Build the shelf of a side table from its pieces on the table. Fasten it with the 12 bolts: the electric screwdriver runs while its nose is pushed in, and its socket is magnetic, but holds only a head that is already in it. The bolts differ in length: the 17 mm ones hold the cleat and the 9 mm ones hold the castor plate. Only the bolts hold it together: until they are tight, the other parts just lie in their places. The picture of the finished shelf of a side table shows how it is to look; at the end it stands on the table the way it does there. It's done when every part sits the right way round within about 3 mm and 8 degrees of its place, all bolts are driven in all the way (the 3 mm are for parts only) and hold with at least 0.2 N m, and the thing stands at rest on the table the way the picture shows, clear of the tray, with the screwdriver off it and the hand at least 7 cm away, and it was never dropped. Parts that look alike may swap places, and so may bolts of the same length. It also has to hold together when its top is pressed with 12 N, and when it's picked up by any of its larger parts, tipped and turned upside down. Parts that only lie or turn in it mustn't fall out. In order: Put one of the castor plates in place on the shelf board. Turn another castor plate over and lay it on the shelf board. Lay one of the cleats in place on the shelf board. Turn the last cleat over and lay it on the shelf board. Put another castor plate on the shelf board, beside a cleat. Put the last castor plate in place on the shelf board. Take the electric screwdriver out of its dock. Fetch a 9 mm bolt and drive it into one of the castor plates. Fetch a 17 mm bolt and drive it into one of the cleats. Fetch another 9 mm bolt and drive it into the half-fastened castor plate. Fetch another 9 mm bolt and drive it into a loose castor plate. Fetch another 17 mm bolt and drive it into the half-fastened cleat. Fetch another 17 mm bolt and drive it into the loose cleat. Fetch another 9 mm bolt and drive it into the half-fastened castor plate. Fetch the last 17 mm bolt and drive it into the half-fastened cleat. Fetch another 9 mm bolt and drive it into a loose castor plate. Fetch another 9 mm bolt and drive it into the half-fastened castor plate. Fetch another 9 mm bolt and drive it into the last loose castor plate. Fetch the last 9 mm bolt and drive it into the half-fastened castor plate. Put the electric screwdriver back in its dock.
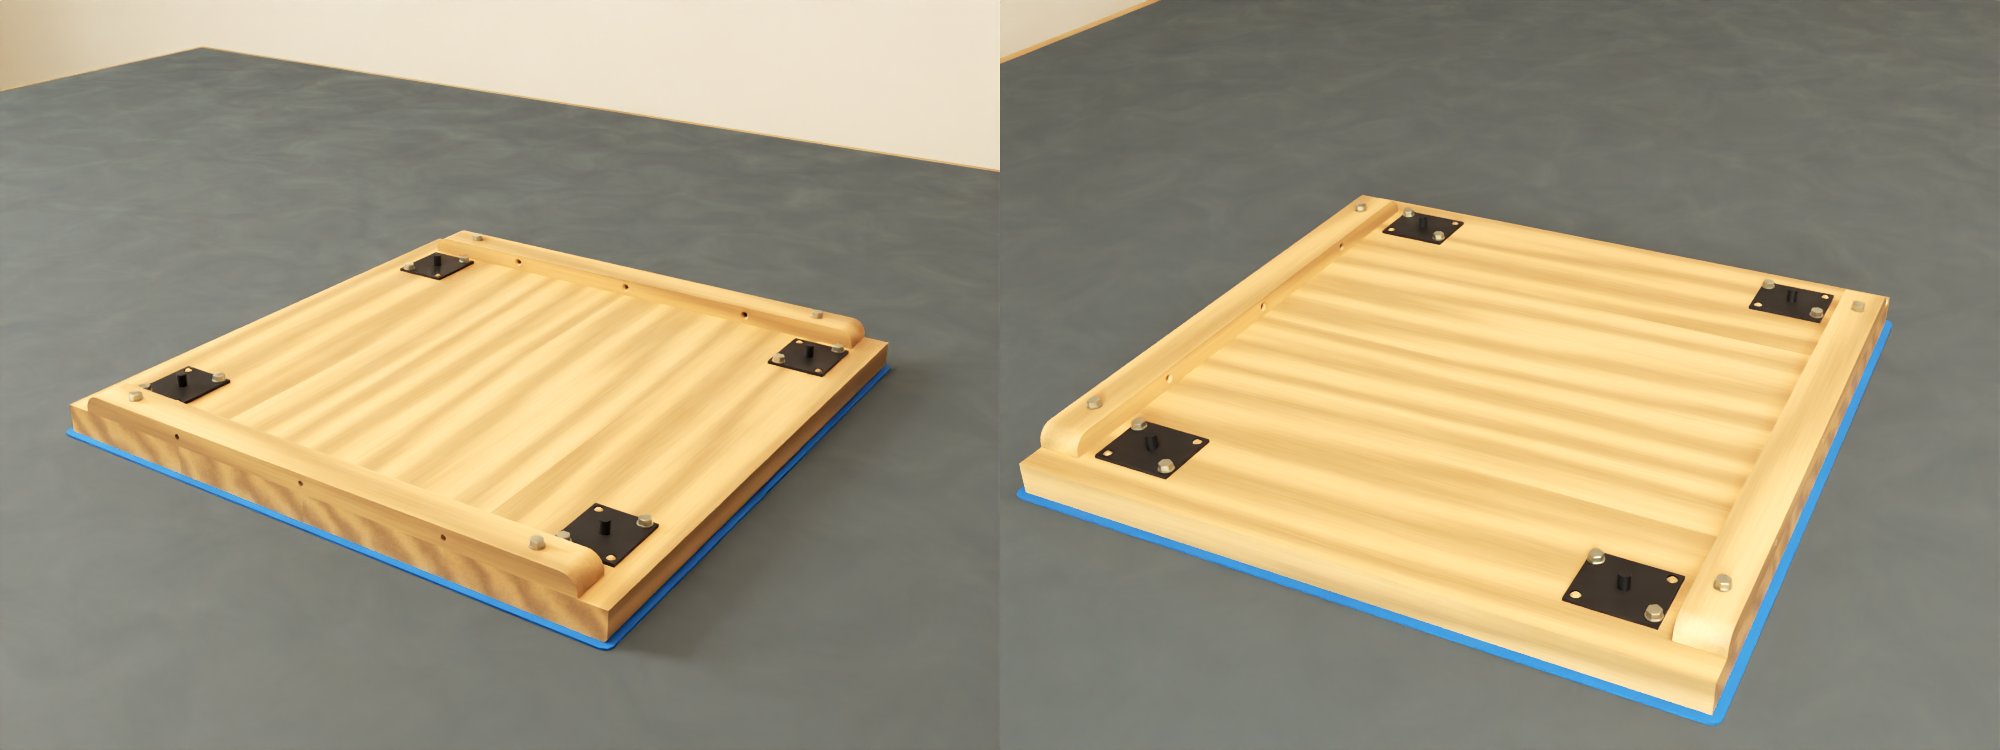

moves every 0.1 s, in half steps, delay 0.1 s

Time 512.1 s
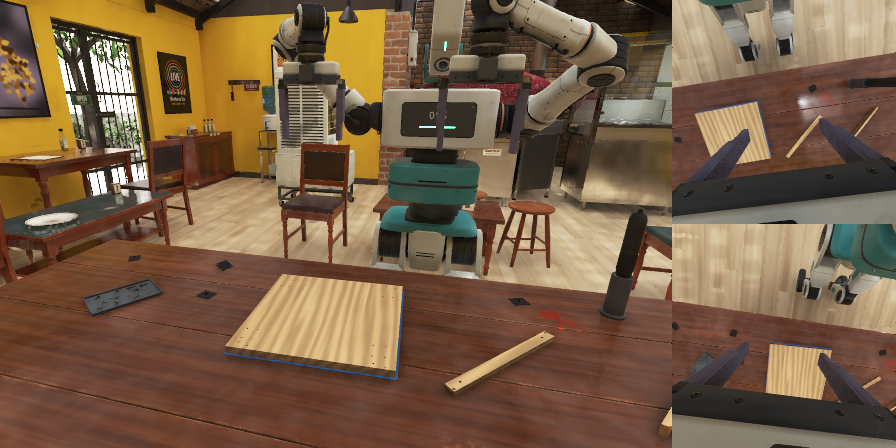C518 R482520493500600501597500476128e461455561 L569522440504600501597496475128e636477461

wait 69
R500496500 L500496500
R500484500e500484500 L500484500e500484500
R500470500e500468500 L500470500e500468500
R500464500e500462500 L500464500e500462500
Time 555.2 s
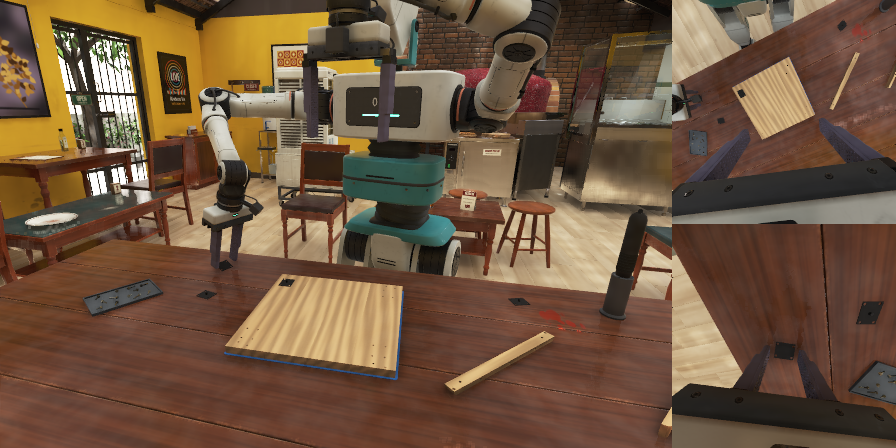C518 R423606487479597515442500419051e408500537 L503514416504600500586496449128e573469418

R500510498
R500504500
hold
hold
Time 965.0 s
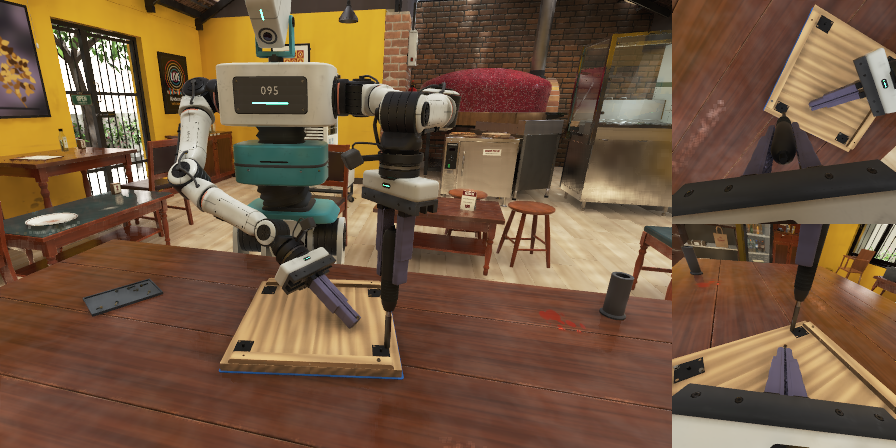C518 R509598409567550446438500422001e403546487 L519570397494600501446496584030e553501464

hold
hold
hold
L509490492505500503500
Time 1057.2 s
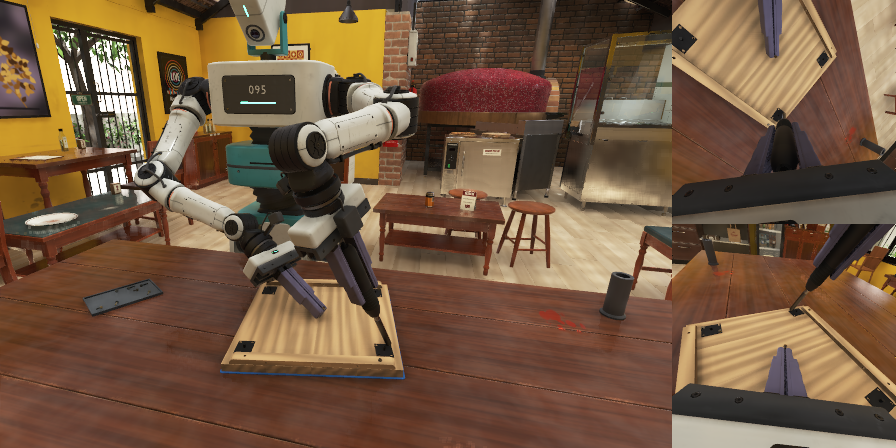C518 R492598418570553452444499417001e381547489 L511574392538590523557458570030e526504439

L510500498496498509500
L508500501494498509500
L509498503494498509500
L509500503496500511500
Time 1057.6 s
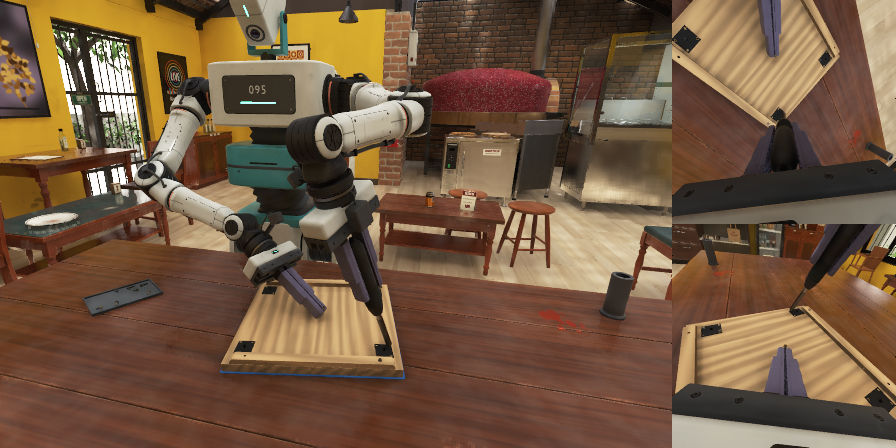C518 R492598418570553452444499417001e381547489 L513573393532593519559465573030e532503440

L509498503497500509500
L506496501497498507500e524490508
L504498499499498504500
L502498500
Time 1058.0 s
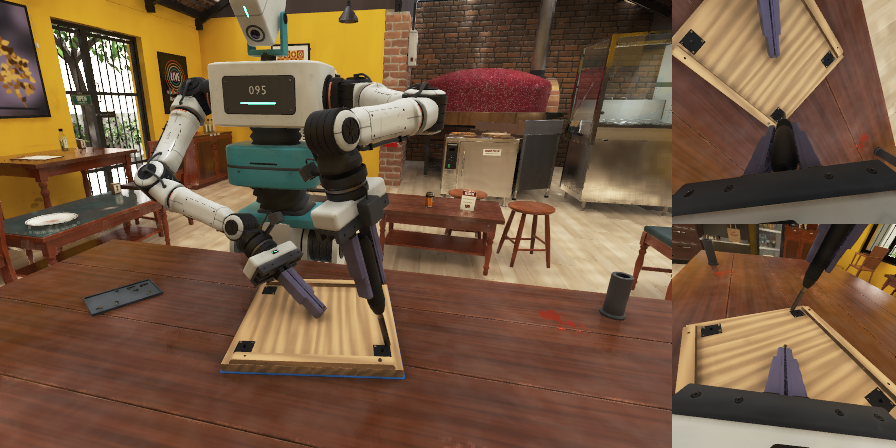C518 R492598418570553452444499417001e380547489 L514572393526595516560471574030e540502443

hold
hold
L502502498
hold
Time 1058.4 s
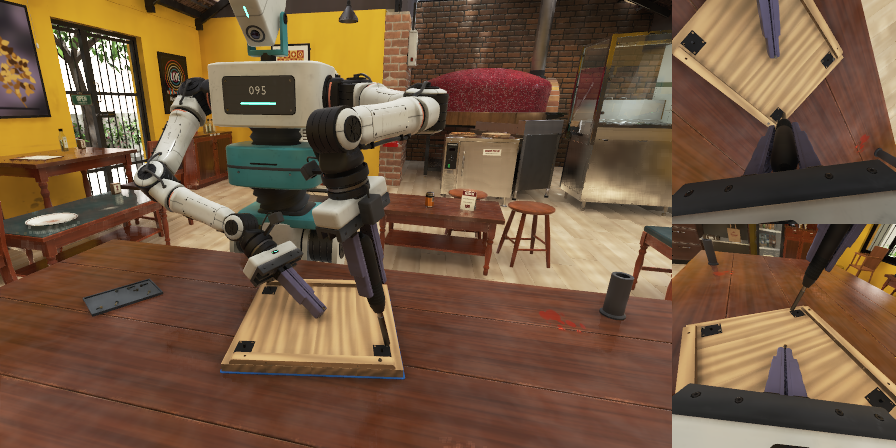C518 R492598418570553452444499417001e380547489 L514572394525595517560471574030e540502443

hold
hold
hold
L504500497498500502500
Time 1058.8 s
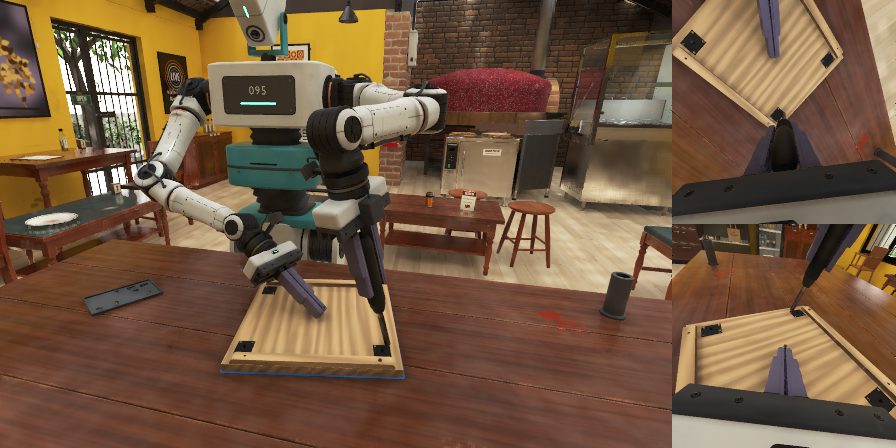C518 R492598418570553452444499417001e380547489 L514572394525595517560471574030e540502443

L508500499499500504500
L510500500497500507500
L510500500497500509500
L511500502497498509500
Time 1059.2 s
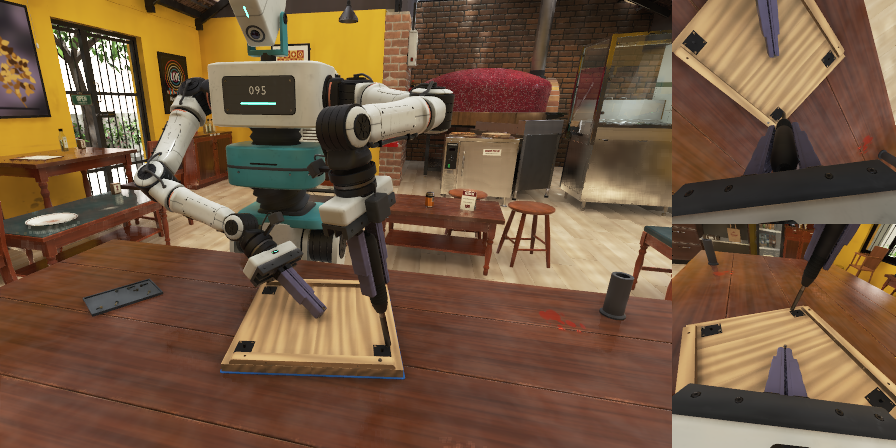C518 R492598418570553452444499417001e380547489 L516572394522597514562475575030e544501444

L509500503497498507500
L507500503495500507500
L508498501495500507500
L508500501497500507500
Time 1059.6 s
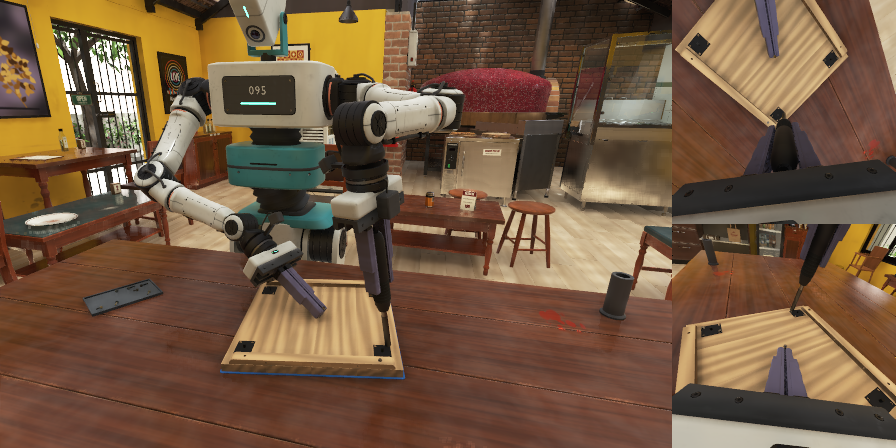C518 R492598418570553452444499417001e380547489 L517572395516598511562481576030e550501447

L504500499
L502500500500500502500
hold
hold
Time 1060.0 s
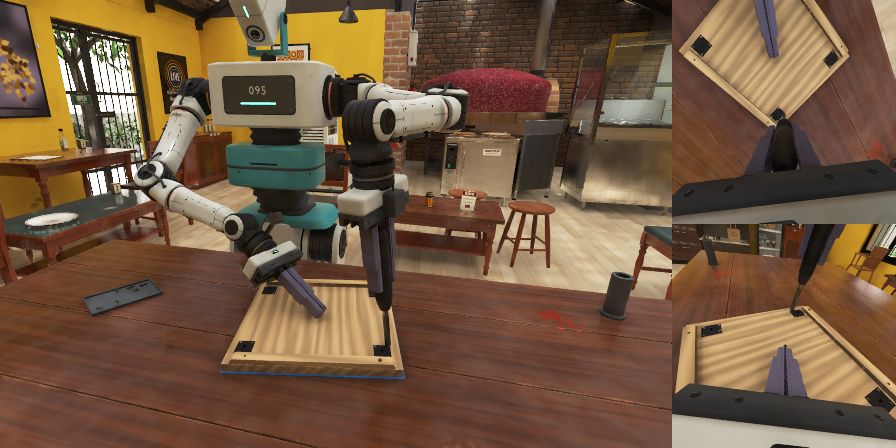C518 R492598418570553452444499417001e380547489 L518572395513599510563484576030e552501449

hold
hold
hold
hold
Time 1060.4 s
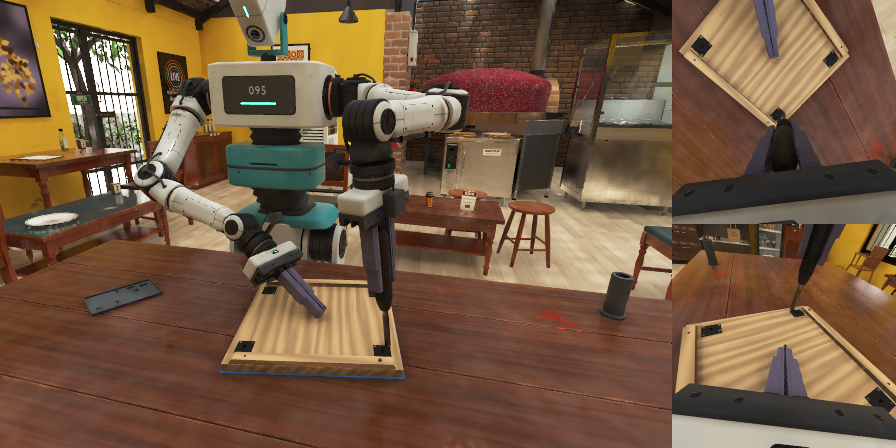C518 R492598418570553452444499417001e380547489 L518572395513599510563484576030e553501449

L502500498500500502500
L504500499499500504500
L506500501497500505500
L509500503497500507500
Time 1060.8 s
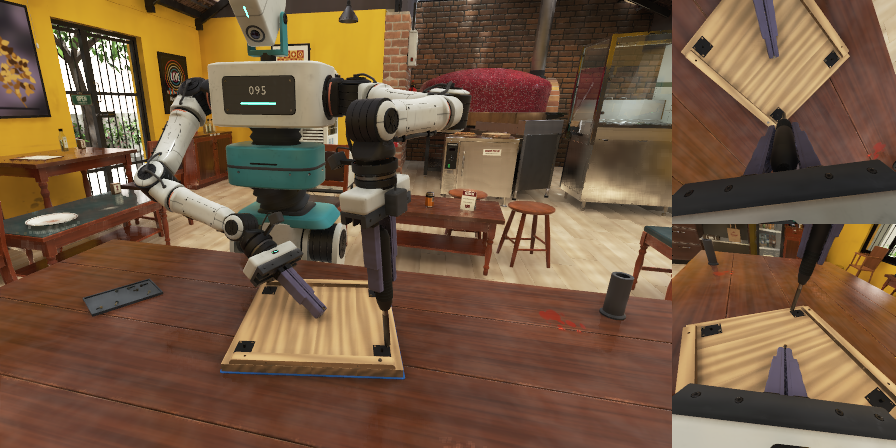C518 R492598418570553452444499417001e380547489 L518572396511599509563486576030e554501450

L511502502497500509500
L511502502497498509500
L509502503496500509500
L509500503495500507500
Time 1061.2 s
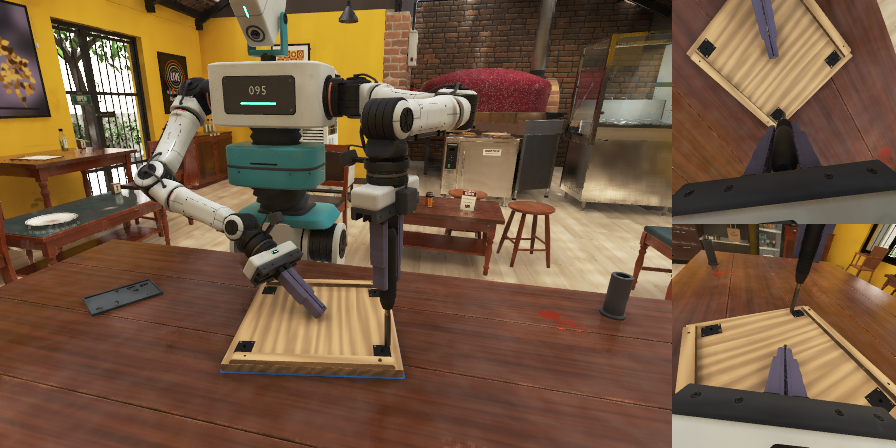C518 R492598418570553452444499417001e380547489 L520572397505600506563492577030e558501454

L506500501497500507500
L506500499499500506500
hold
hold
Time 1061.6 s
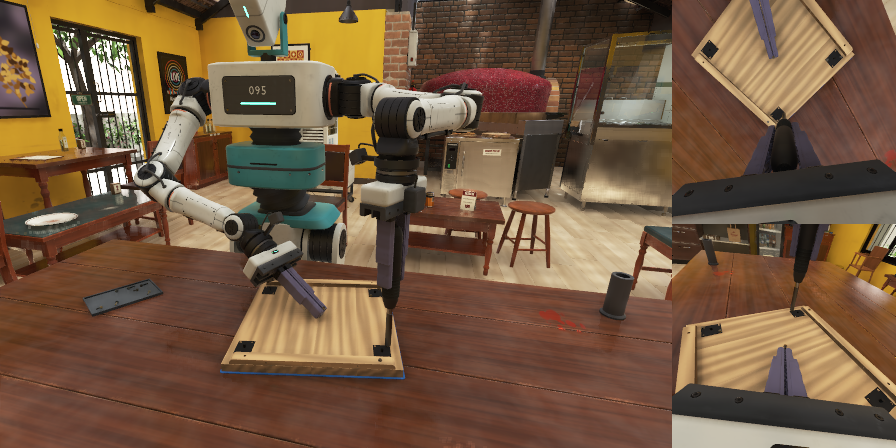C518 R492598418570553452444499417001e380547489 L522572397501600504564496577030e562501457

hold
hold
hold
hold
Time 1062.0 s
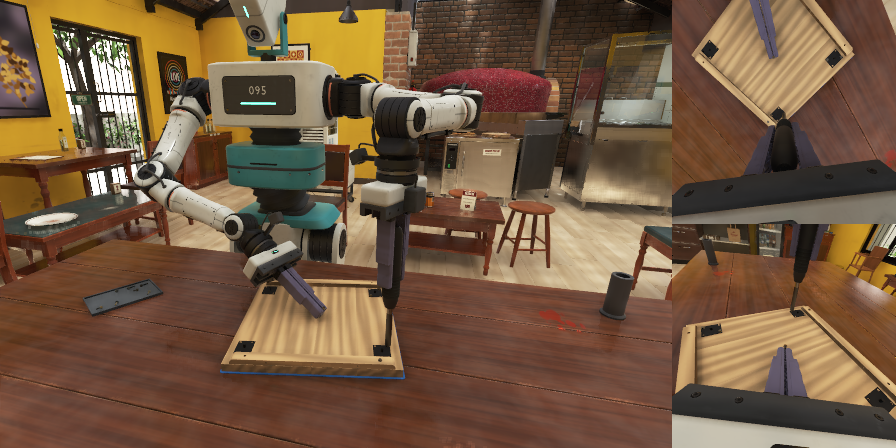C518 R492598418570553452444499417001e380547489 L522572397501600504564496577030e563501457

hold
hold
hold
hold
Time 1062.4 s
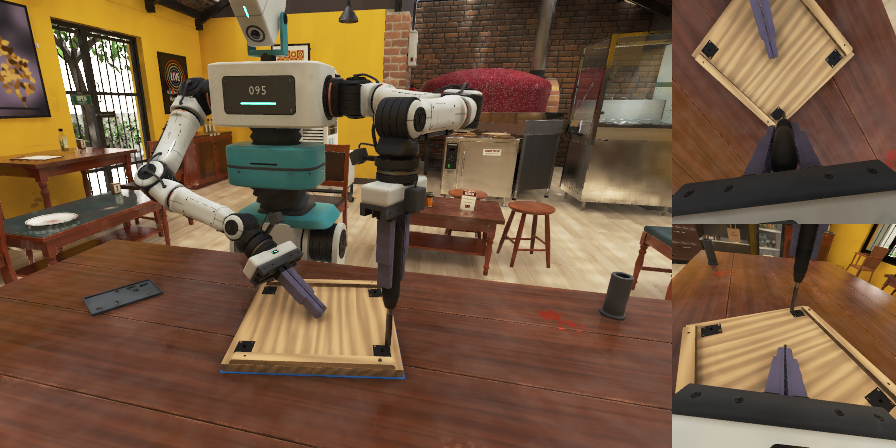C518 R492598418570553452444499417001e380547489 L522572397501600504564496577030e563501457

hold
hold
hold
hold
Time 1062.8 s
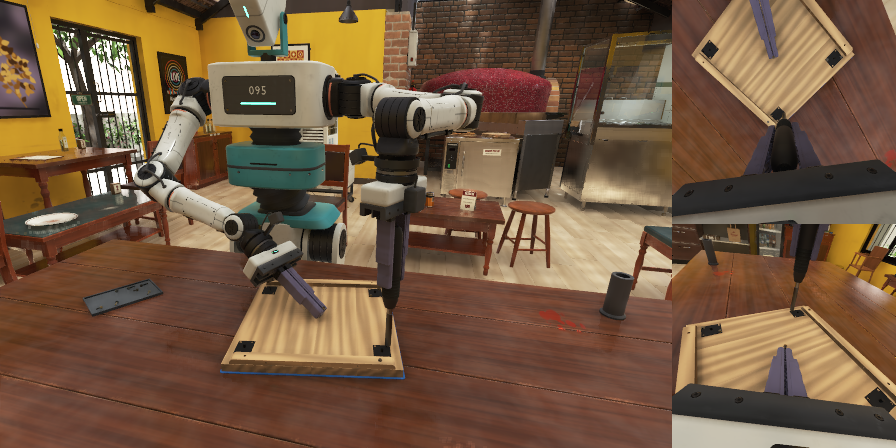C518 R492598418570553452444499417001e380547489 L522572397501600504564496577030e562501457

hold
hold
hold
hold
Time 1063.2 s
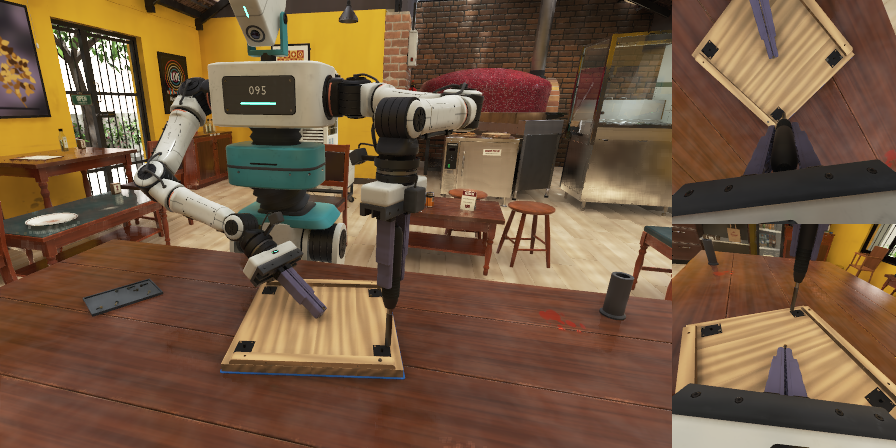C518 R492598418570553452444499417001e380547489 L522572397501600504564496577030e562501457

hold
hold
hold
hold
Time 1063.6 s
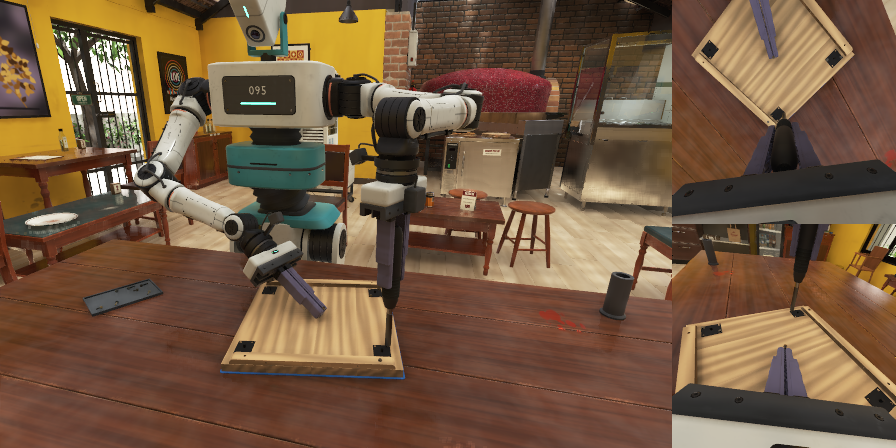C518 R492598418570553452444499417001e380547489 L522572397501600504564496577030e562501457

hold
hold
hold
hold
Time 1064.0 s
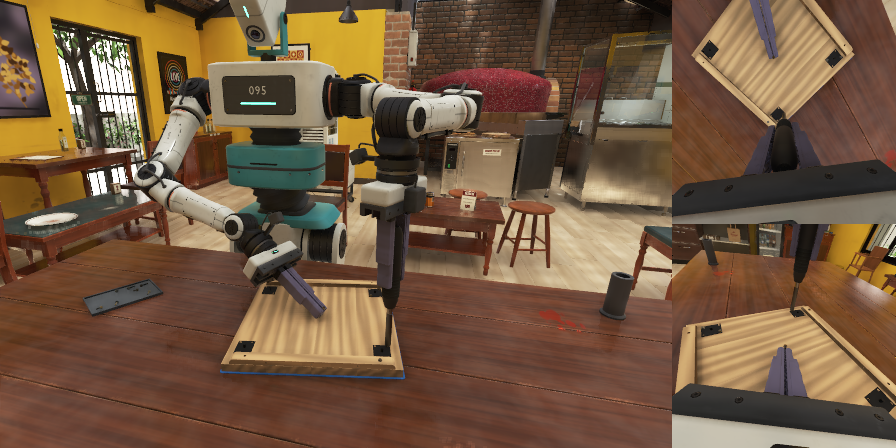C518 R492598418570553452444499417001e380547489 L522572397501600504564496577030e562501457

hold
hold
hold
hold
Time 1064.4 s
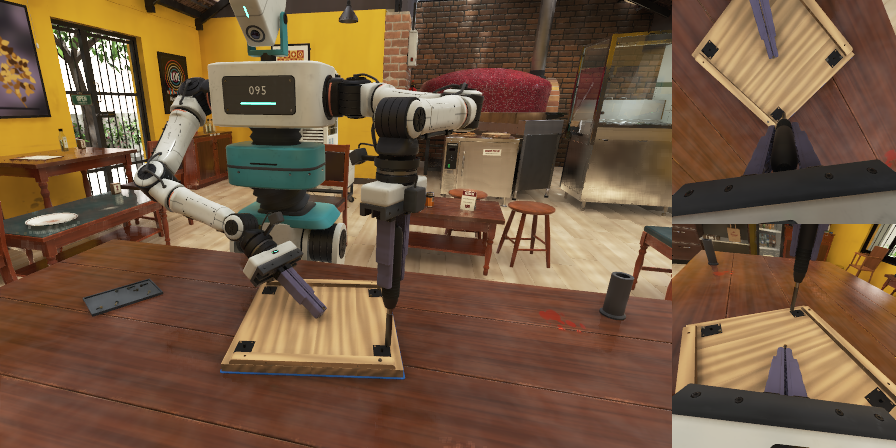C518 R492598418570553452444499417001e380547489 L522572397501600504564496577030e562501457

hold
hold
hold
hold
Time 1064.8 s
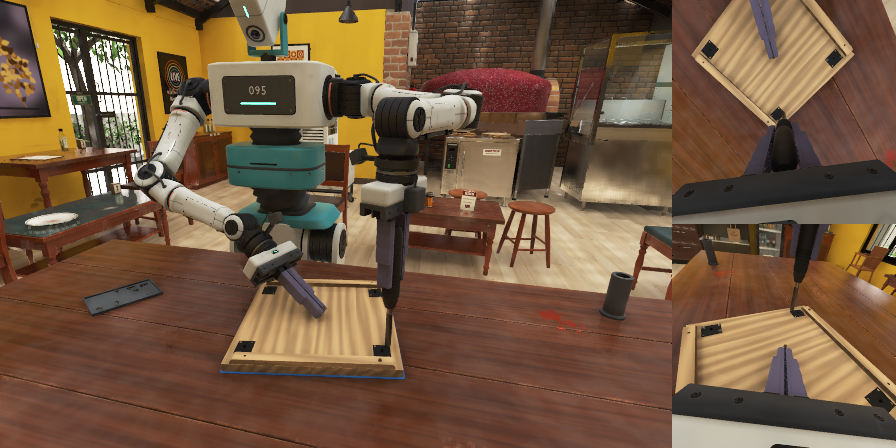C518 R492598418570553452444499417001e380547489 L522572397501600504564496577030e562501457

hold
hold
hold
L500500498500500502500
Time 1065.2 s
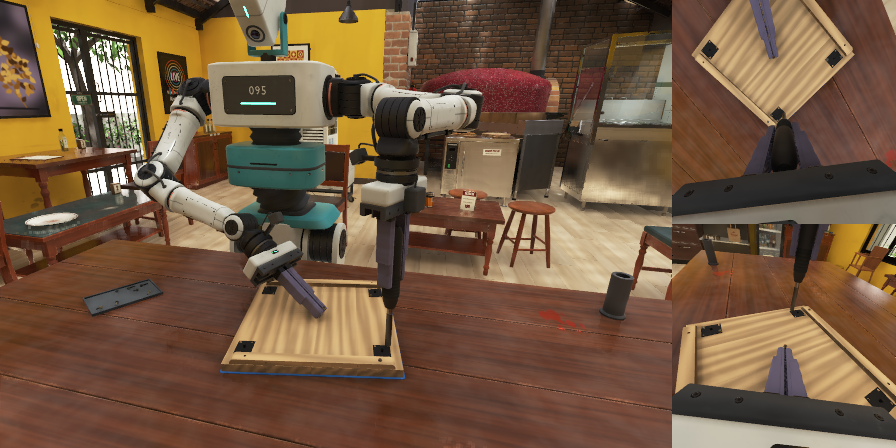C518 R492598418570553452444499417001e380547489 L522572397501600504564496577030e562501457

hold
hold
hold
hold
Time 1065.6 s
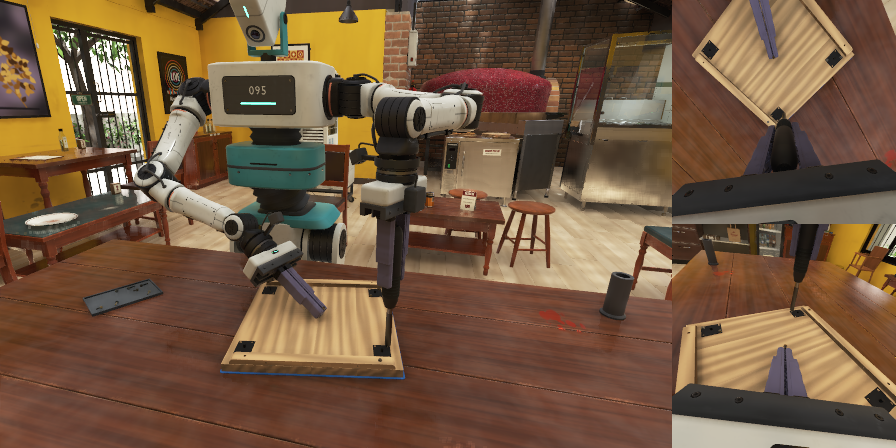C518 R492598418570553452444499417001e380547489 L522572397501600504564496577030e563501457

L500502498
hold
hold
hold
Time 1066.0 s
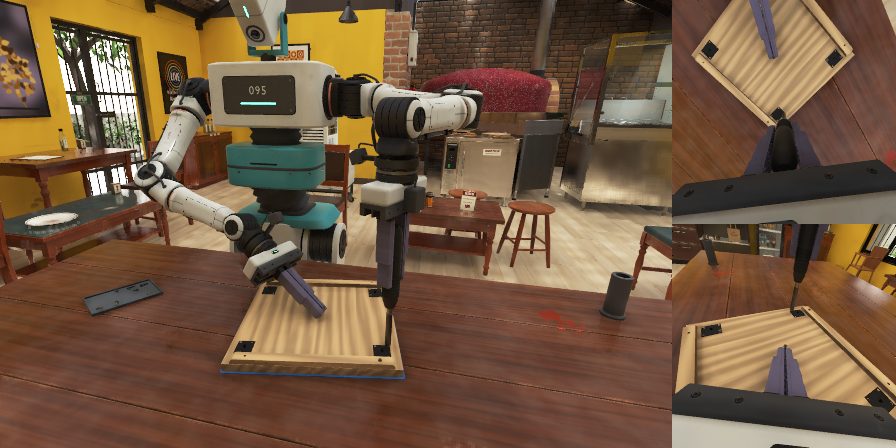C518 R492598418570553452444499417001e380547489 L522572397501600504564496577030e563501457

hold
L502500498
L502496498
L502494498
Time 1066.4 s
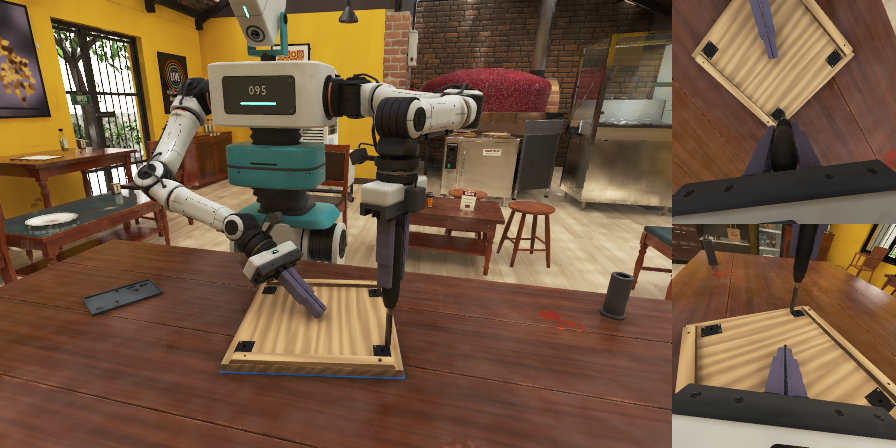C518 R492598418570553452444499417001e380547489 L522572397501600504564497577030e563501457

L499492496
L503488495
L503484495
L501482496
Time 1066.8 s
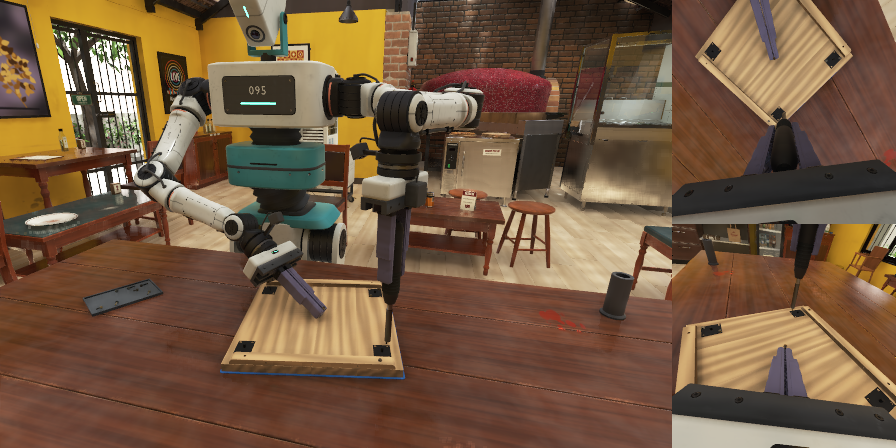C518 R492598418570553452444499417001e380547489 L522569397500600504564497577030e563501457

L502484498
R494534501 L500488498
R494532501 L500494498
R494526501 L500498498
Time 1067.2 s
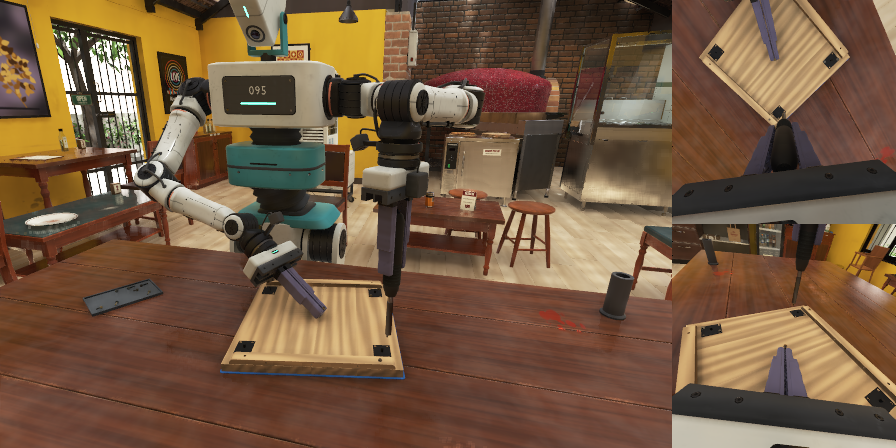C518 R492598418570554452444499417001e380547488 L522566397500600504564497577030e563500457

R494518501
R494510501
R494502503 L500498500
R496496503
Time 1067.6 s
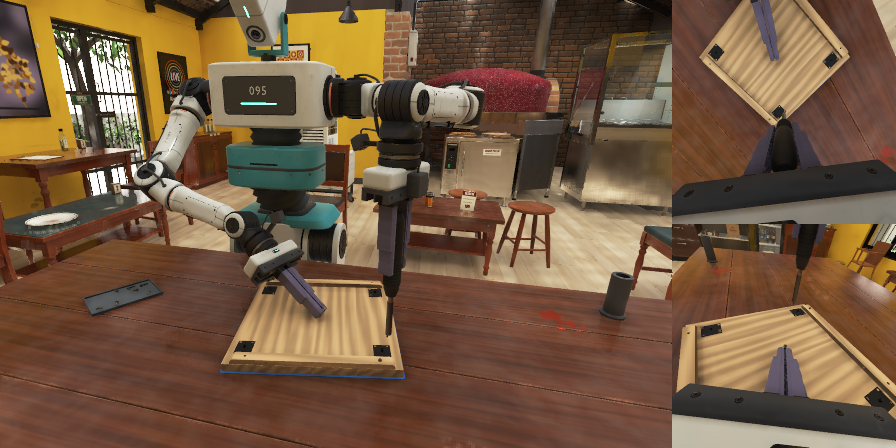C518 R492599418568556453444499417001e380547488 L522566397500600504564497577030e563500457

R498488500
R502484500
R502490500
hold
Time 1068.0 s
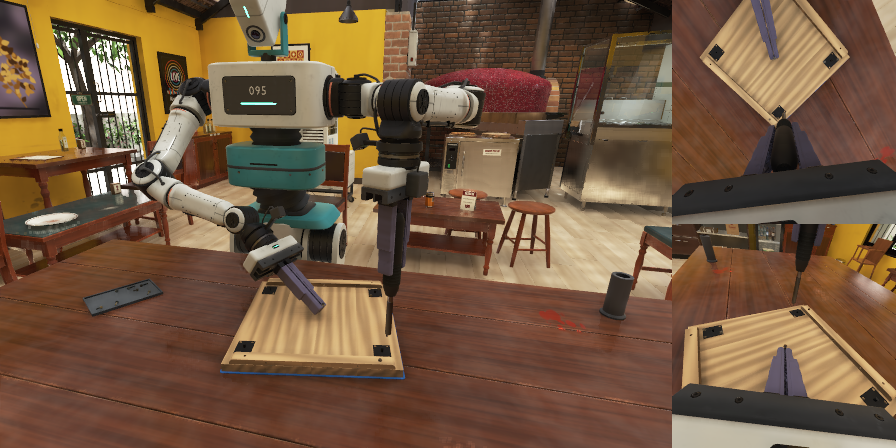C518 R492596419568557453443499418001e380546487 L522566397500600504564497577030e563500457

R500498500
hold
hold
hold
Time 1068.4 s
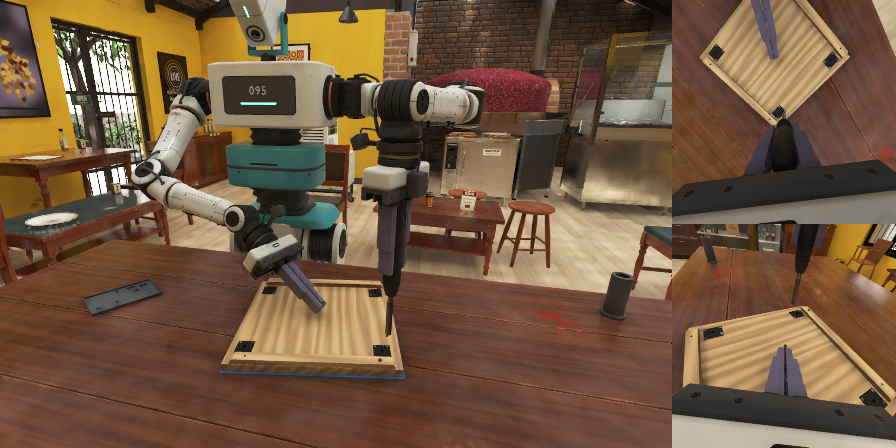C518 R492596419568557453443499418001e380546487 L522566397500600504564497577030e563500457

hold
hold
hold
hold
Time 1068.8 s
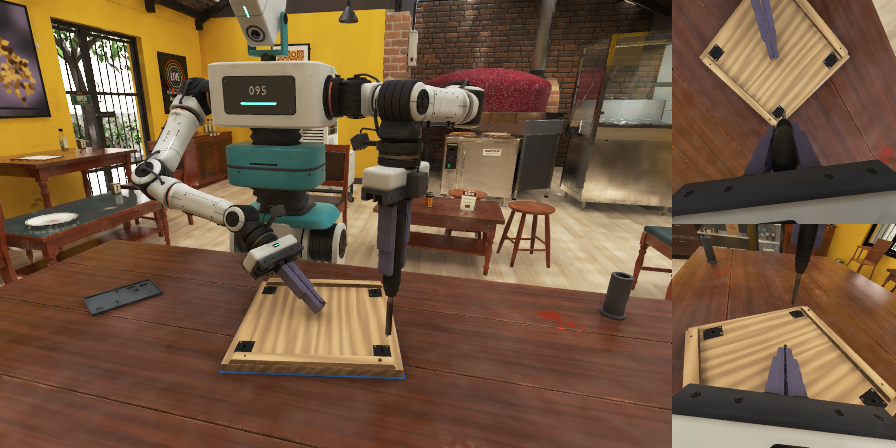C518 R492596419568557453443499418001e380546487 L522566397500600504564497577030e563500457

hold
hold
hold
hold
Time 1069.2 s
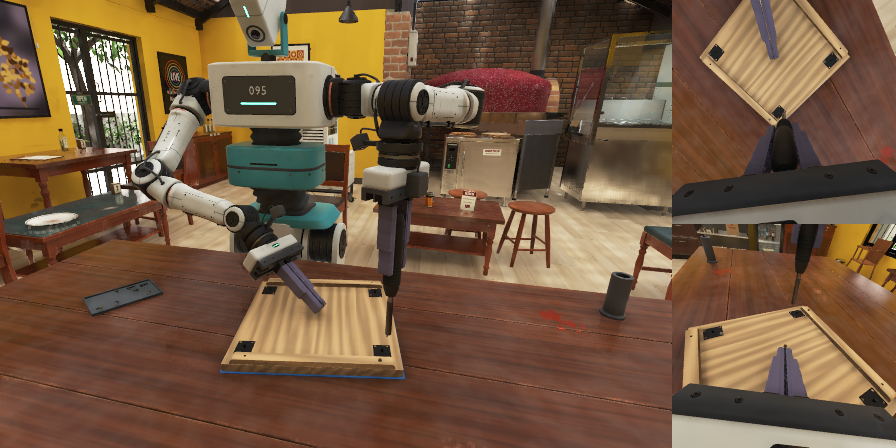C518 R492596419568557453443499418001e380546487 L522566397500600504564497577030e563500457

hold
hold
hold
hold
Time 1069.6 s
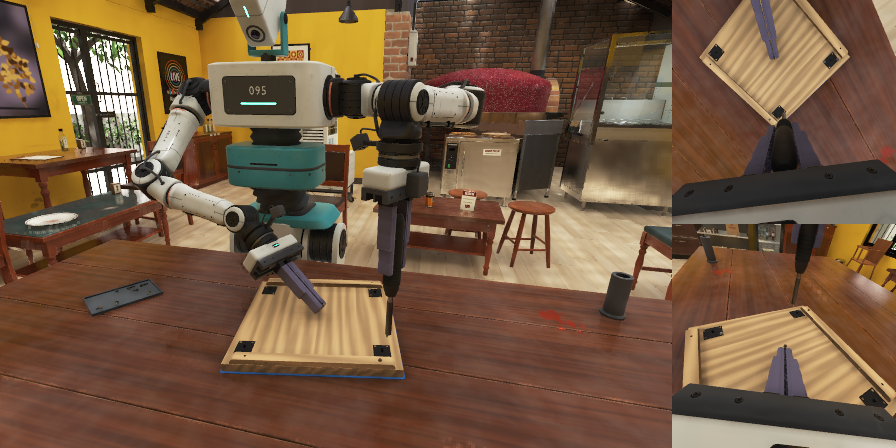C518 R492596419568557453443499418001e380546487 L522566397500600504564497577030e563500457

hold
hold
hold
hold
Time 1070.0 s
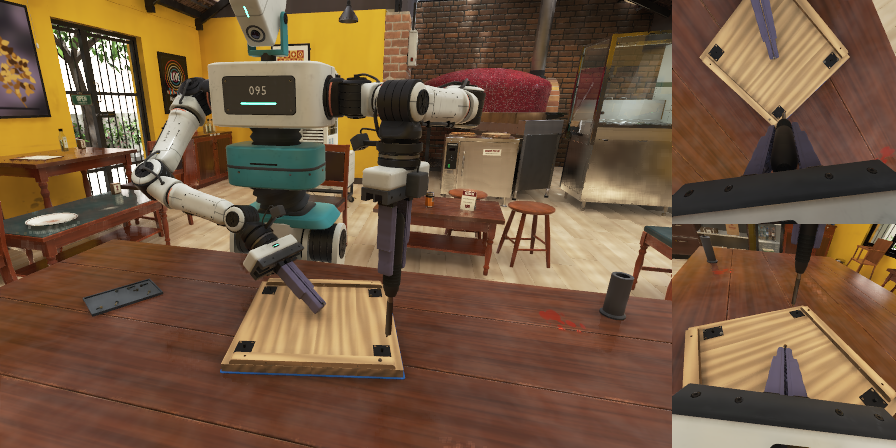C518 R492596419568557453443499418001e380546487 L522566397500600504564497577030e563500457

hold
hold
hold
hold
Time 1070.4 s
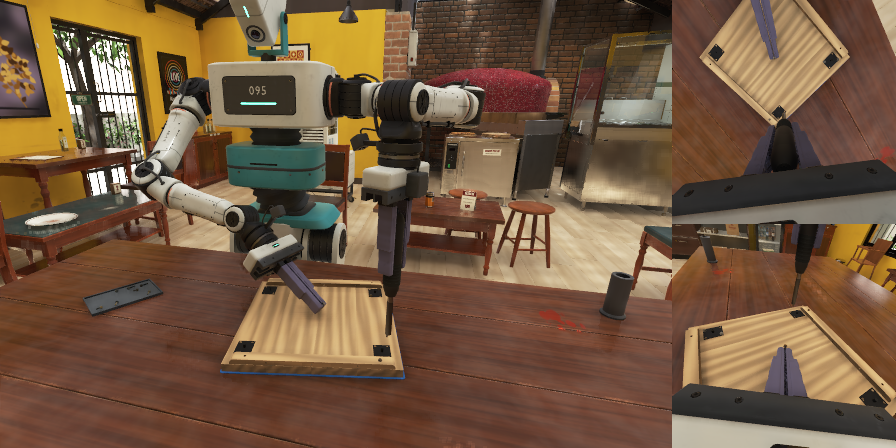C518 R492596419568557453443499418001e380546487 L522566397500600504564497577030e563500457

hold
hold
hold
hold
